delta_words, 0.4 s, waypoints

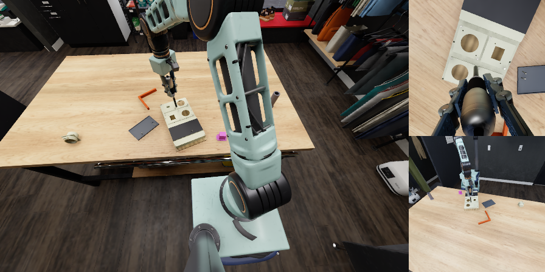R -166 484 546, 1 100 0, -51 0 -86, 30. Base. Camera 1427, 0 87 50, 100 0 0

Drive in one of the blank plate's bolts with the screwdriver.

R left 1 down 1 tipaway 0 close 11 B500500500
